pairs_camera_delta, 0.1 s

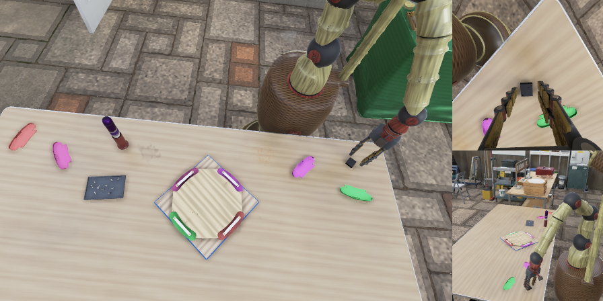R 599 27 1057, -22 55 80, 71 65 -25, 48. Base. Camera 959, 8 -44 -89

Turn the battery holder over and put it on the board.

position x=-1 y=+6 z=+9 rotation rx=+0.0 ry=+0.5 rz=-0.2 | base forward=+0 left=+0 turn_left=+0.0
